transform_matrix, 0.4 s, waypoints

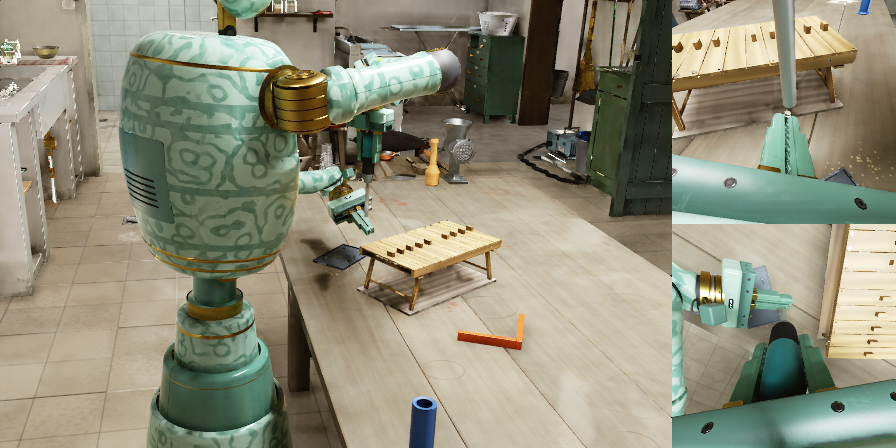R 442 -29 1053, 1 0 -100, 23 -97 0, 31. L 449 -32 861, -17 -92 -36, -92 28 -28, 2. Base. Camera -815 -1275 1507, 64 69 -34, 74 -67 2
right matrix: 0.974 0.225 0.006 0.442 0.225 -0.974 -0.003 -0.029 0.005 0.004 -1.000 1.053; gripper: 0.031
left matrix: -0.359 -0.917 -0.172 0.449 -0.281 0.283 -0.917 -0.032 0.890 -0.281 -0.359 0.861; gripper: 0.002
base: 0.000 0.000 0.000

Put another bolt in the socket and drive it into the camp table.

right matrix: 0.974 0.225 0.009 0.443 0.225 -0.974 0.001 -0.029 0.009 0.001 -1.000 1.053; gripper: 0.000
left matrix: -0.044 -0.984 -0.170 0.453 -0.238 0.176 -0.955 -0.019 0.970 -0.001 -0.242 0.867; gripper: 0.003
